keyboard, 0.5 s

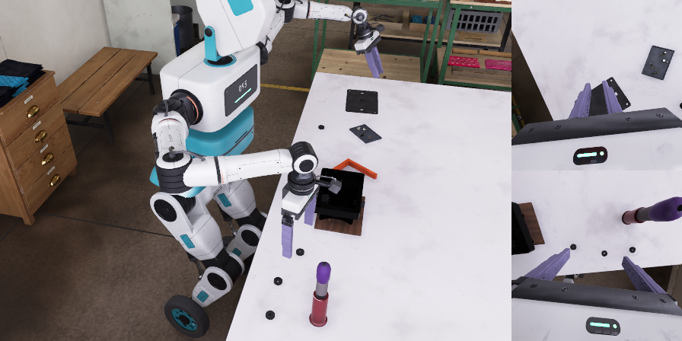R 110 958 964, 0 100 -1, -47 0 -88, 128. L 507 955 1919, 40 91 -13, -58 14 -80, 28. Base. Camera 1883, 0 61 79, 100 0 0

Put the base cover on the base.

L> a32 f91 w47 k5 q20 j7
